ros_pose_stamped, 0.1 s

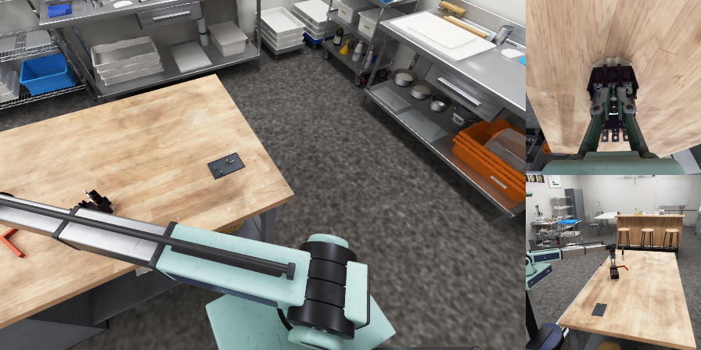R 662 642 108, 8 -20 -98, 94 35 1, 10. Base. Camera 20 138 899, 52 -25 -82, -44 -90 0
pose: {position: {x: 0.6615, y: 0.6422, z: 0.1081}, orientation: {x: 0.567, y: 0.817, z: -0.059, w: 0.091}}
gripper: {position: 0.0103}
base: {forward: 0.0000, left: 0.0000, turn_left: 0.000}

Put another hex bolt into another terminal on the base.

pose: {position: {x: 0.6605, y: 0.6416, z: 0.1071}, orientation: {x: 0.567, y: 0.817, z: -0.057, w: 0.090}}
gripper: {position: 0.0002}
base: {forward: 0.0000, left: 0.0002, turn_left: 0.000}
